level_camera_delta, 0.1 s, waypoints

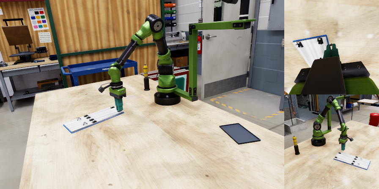R -162 427 1009, 0 100 0, 64 0 -77, 6. Camera 473, -3 33 94, 100 8 0

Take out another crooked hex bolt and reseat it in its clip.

R501482498501500499499
